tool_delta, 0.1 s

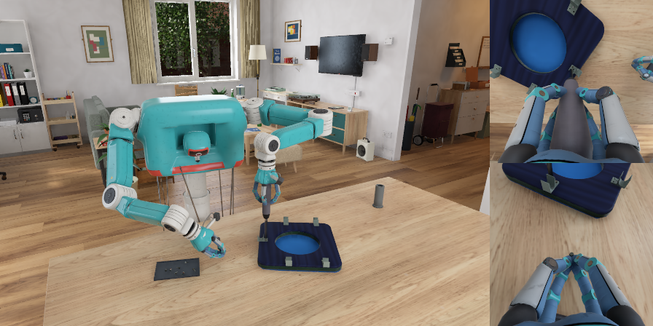R -92 660 998, 64 74 21, -22 44 -87, 0, tips 0 -4 123, 5 0 123, 0 6 124, -6 0 124. L 69 515 1107, -1 100 1, -30 1 -95, 22, tips 0 17 122, 18 0 122, 0 -18 122, -17 0 122. Base. Camera 703, -1 32 95, 100 2 0

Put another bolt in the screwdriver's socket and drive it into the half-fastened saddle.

R503498502502502503501t500522483i469500474m500468472r532500473 L500500505500500500485t499470478i459497462m498543457r543497458 B500500500
